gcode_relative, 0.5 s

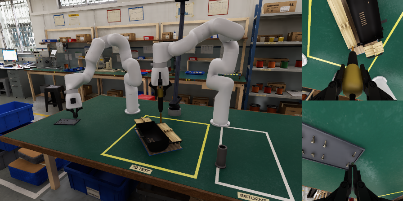R 381 -607 55, 19 17 -97, -69 73 0, 2. L 293 -10 245, 0 1 -100, 34 -94 -1, 35. Camera 1280 342 530, -88 -37 -30, -38 92 -2

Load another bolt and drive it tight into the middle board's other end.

T1 G91 G1 X-9.9 Y36.6 Z2.3 A0.2 B-0.2 C41.2 S0.0
T2 G91 G1 X0.1 Y-0.5 Z-0.6 A0.0 B0.0 C0.0 S0.0
